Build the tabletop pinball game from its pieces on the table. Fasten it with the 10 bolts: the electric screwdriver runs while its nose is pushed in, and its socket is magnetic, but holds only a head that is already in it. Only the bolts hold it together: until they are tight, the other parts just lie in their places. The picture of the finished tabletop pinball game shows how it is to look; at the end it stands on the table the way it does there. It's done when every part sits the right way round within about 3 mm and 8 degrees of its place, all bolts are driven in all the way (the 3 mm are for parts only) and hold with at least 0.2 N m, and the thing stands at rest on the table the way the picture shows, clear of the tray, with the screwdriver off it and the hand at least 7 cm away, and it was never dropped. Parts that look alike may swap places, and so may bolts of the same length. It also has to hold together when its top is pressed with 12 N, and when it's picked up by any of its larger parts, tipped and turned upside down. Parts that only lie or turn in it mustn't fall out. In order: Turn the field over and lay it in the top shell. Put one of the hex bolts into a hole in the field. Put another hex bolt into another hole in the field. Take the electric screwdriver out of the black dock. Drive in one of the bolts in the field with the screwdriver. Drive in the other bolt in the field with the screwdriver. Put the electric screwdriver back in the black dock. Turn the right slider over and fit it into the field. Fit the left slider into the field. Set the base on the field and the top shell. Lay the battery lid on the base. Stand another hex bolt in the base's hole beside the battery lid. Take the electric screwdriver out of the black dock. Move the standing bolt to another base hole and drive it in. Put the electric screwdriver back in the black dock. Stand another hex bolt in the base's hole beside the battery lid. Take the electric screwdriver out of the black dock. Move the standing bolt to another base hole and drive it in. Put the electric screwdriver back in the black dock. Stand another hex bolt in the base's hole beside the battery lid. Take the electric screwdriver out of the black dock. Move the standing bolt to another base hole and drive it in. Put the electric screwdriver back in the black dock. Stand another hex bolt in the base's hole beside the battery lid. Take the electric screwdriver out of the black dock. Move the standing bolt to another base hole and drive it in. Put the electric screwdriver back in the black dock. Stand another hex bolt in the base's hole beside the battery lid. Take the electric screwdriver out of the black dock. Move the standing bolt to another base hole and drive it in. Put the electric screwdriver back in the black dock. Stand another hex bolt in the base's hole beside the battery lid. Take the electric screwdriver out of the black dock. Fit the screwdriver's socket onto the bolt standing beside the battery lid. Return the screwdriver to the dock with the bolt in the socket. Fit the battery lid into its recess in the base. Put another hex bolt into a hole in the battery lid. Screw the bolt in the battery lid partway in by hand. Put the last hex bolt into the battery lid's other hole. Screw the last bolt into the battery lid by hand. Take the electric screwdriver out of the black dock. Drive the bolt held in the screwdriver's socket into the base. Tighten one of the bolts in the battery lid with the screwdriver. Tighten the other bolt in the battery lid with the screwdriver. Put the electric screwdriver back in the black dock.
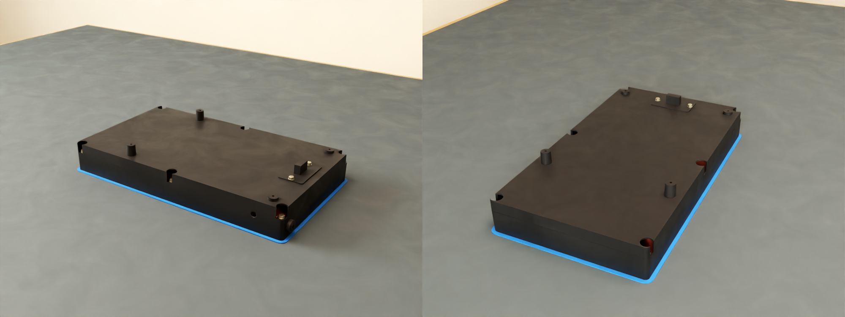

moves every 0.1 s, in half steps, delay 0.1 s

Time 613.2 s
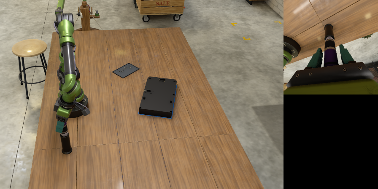C537 R418744514471596504488500401056e421652579

R500500500500500500460
R500500500500500500490
R500500500500500500490
R500500500500500500490
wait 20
R500498500
R506486500
R515470499
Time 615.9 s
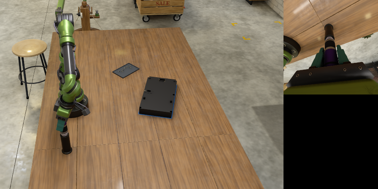C537 R418744514471596504488500401040e421651579

R527450496
R538432493
R551418493499498497500
R563418495499492496500
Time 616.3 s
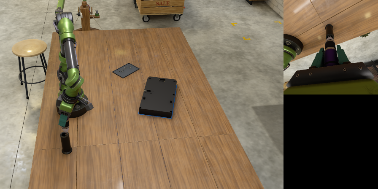C537 R423734514470595504488500401039e420651581

R583436497499476496500
R600462503501460498500
R605486513499448497500
R604500523499442496500
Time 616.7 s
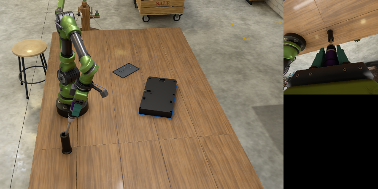C537 R439721514469595499505501400039e422651582

R595506537500440500500
R589508550500440500500
R585508563500440500500
R582504571500442500500
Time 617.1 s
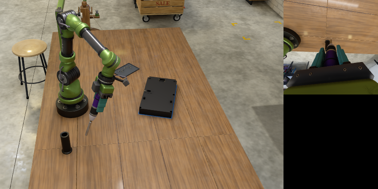C537 R461722522474596486548500412039e423651584

R578504571500442500500
R573506572500442500500
R570506575500442500500
R567504579500442500500
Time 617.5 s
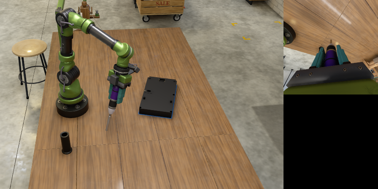C537 R478724537483595476581500442039e422651588

R558504586500442500500
R549502594500442500500
R546500599500442500500
R542498604500442500500
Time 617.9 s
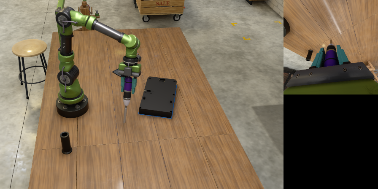C537 R491725556495595470599500483039e420650590

R538500605500442500500
R538500603500442500500
R536502604500442500500
R533504605500444500500
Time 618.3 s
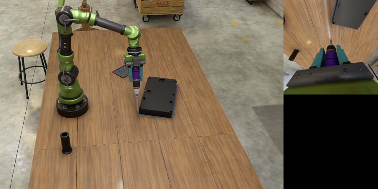C537 R500726579508595471596500527039e420650592

R534508603500448500500
R534508602500452500500
R533510593500458500500
R531512579501466498500
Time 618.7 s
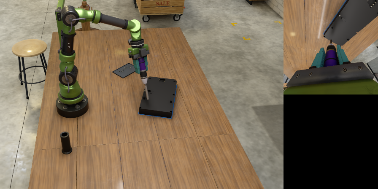C537 R507727602519595476577501563039e425651593

R526512561501474498500
R521512545500480500500
R513514525500488500500
R503516509
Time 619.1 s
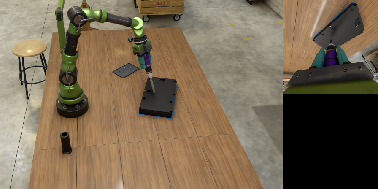C537 R513730617524595481562500578039e432652596

R499510502
hold
R500500500500500500500
hold
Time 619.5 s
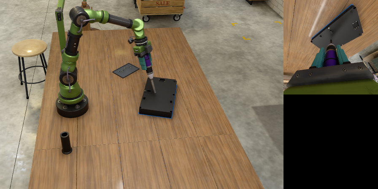C537 R513733618524595482560500580039e434653596

R501498498
hold
hold
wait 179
R500494500
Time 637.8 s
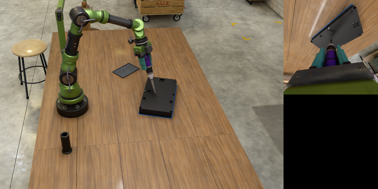C537 R513733618524595482560500580039e434653596

R499482497
R497468491500504500500
R487462468500512500500
R477462446502524501500
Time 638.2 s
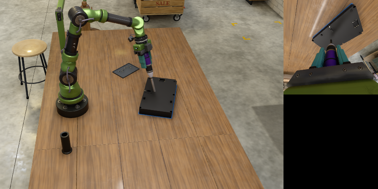C537 R513729616523595481562500578039e432652596

R468466424503534503500
R463466412503540503500
R461468405505544504500
R464472404505548504500
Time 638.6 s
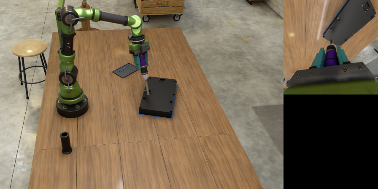C537 R505721599516596479581500559039e423651593

R467480407505550504500
R470486412506550502500
R471488415506548502500
R473490415506548502500
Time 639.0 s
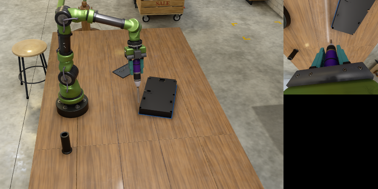C537 R498718579506598480597500525039e418650592

R475492416504548499500
R473496415504548499500
R468498418506548500500
R465498419506548500500
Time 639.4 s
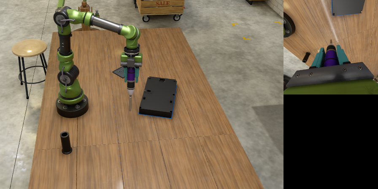C537 R492717560499599484599500489039e418650590

R461496424505548497500
R456496427505548497500
R451498430505548497500
R448500433505548497500
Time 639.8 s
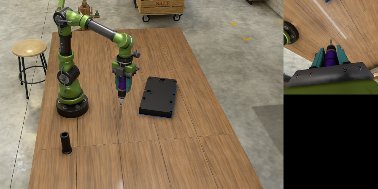C537 R483716544495599490588500453039e419650588

R445500436503548497500
R441498435504548495500
R438498440504548495500
R434500445504548495500
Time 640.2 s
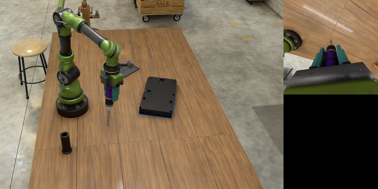C537 R471717529497600496565499424039e419650587

R430502450501548496500
R429500454502548494500
R427498459502548494500
R423498466502548494500
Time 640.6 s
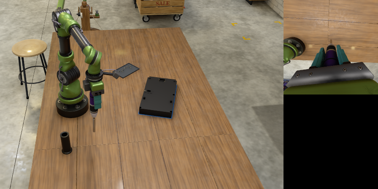C537 R455717518500600499533499406039e417650586

R418498475500548494500
R415498483499546496500
R419496491499538496500
R427498497501528496500
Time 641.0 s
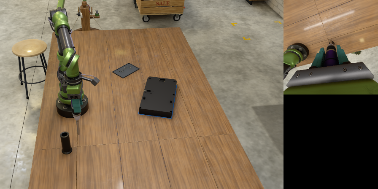C537 R437717513504600499498499400039e413650588

R439498501501516498500
R450498505
R463498505
R476498503
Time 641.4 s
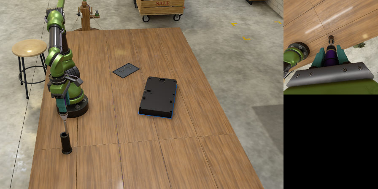C537 R425717514506600499488499401039e409650591

R487498500
hold
hold
hold
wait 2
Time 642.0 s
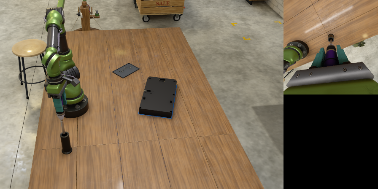C537 R422717514506600499488499401039e409650591

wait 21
R503498499
R509498497
R512506495
R507522498
R503536499
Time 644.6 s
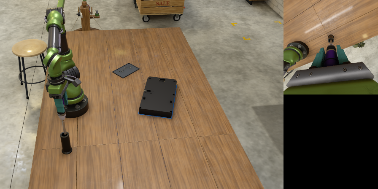C537 R424718513506600499488499401039e409650591

R502540501
R502546501
R500560500
R501564498
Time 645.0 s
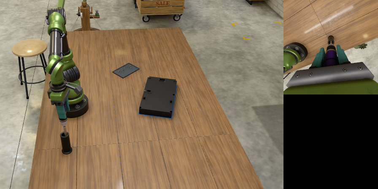C537 R424727513506600499489499401039e411650589

R501556498
R500544500
R500532500
R499520502
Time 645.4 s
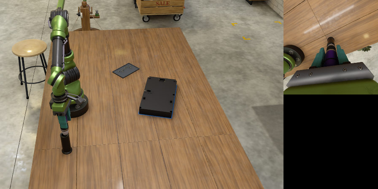C537 R424740513506600499488499401039e415651585

R499518502
R497520501
hold
R499520502499500502500
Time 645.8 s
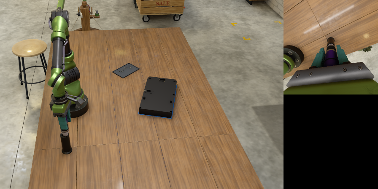C537 R424741513506600499488499401039e415651584

hold
hold
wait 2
R497522501500500500521
hold
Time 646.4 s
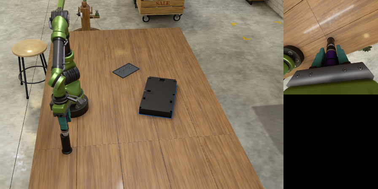C537 R424741513505600499488499401039e415651584

hold
R500500500
hold
R501496498498500499483
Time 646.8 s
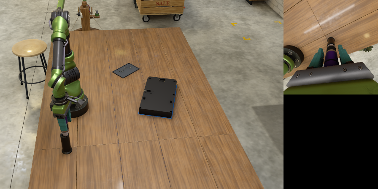C537 R424742513505600499488500401056e416651584

R500500500
R500498500500500500500
hold
hold
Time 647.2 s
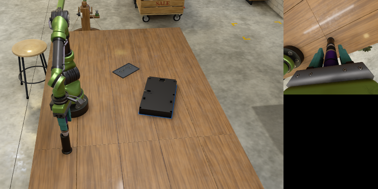C537 R424741513506600499488499401042e415651584

hold
R500500500
hold
R500502500
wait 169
R500500500500500500490
R500500500500500500490
R500500500500500500461
R500498500
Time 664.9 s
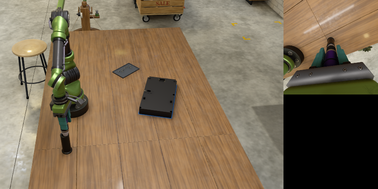C537 R424741513505600499488499401039e415651584

hold
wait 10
R500494500
R500492500
R498492499
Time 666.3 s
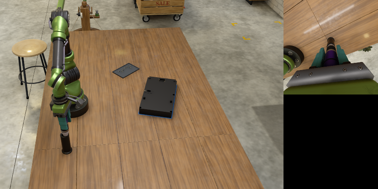C537 R424741513506600499488499401039e415651584

R495494503
R492496504
hold
R497498501
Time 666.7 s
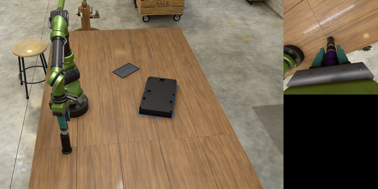C537 R423740513506600499488499401039e414650585

hold
hold
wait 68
R500502500
R498506499
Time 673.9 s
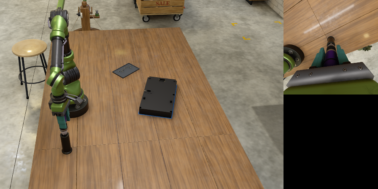C537 R423740513506600499488499401039e414650585

R498510499
R499510502
R499510502
R499508502
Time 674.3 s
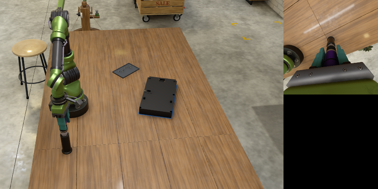C537 R423743514506600499488499401039e415651584

R500506500
R500504500
hold
R500498500
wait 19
R500500500500500500521
hold
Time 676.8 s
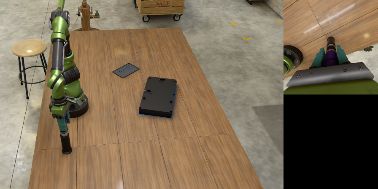C537 R423744514506600499488499401039e416651584

hold
hold
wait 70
R500500500500500500496
R496502501502500507500
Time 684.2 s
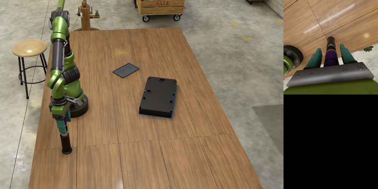C537 R423744514506600499488499401060e416651584

R491502501501500515500
R491502501502500520506
R491504501504500520500
R487504502503500522500
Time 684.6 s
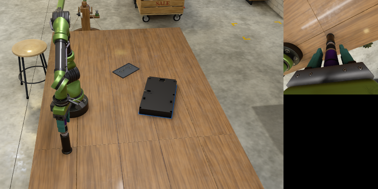C537 R421744514494600500488499401056e417651583

R485502501504500527500
R489502501502500520500
hold
R500500500
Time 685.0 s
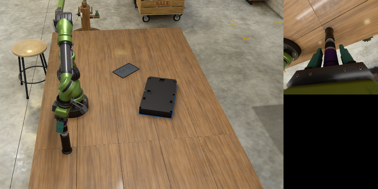C537 R419745514479598502488499401056e420651581

hold
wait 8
R500500500502500501460
R500500500502500501460
R500500500500500500460
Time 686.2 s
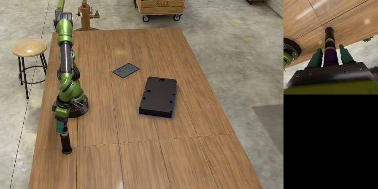C537 R419745514479598503488500401056e420651580

R500500500500500500460
R500500500500500500462
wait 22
R500496500
R500482500
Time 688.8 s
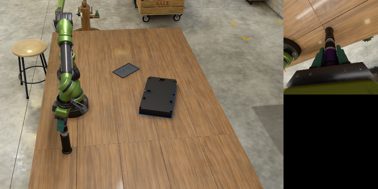C537 R419745514479598503488500401039e420651580

R500462500
R503440499
R502424501
R499408502
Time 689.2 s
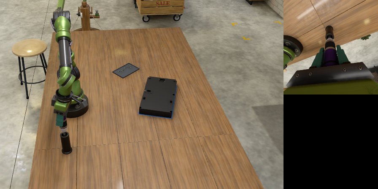C537 R419735514479598503488500401039e417651583

R504400501
R517402499500498500500
R539420496500492500500
R570456491500478500500
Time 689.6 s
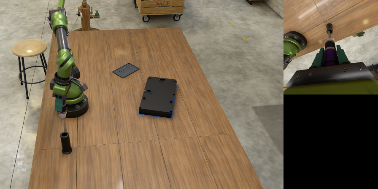C537 R422714514480598502489500401039e412650588

R596490489500464500500
R607508495500454500500
R605512507500448500500
R600514522500444500500
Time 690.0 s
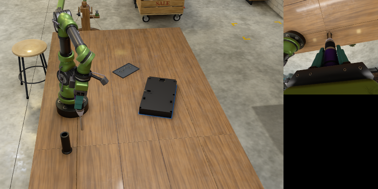C537 R442712513479598496518500402039e418651585

R593516537500444500500
R587514549501446498500
R581512560501446498500
R577512567500444500500
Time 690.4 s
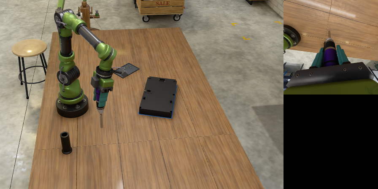C537 R462716522483598488557500418039e420651585

R574514570500444500500
R573512572501446498500
R572510576501446498500
R564512582502444501500
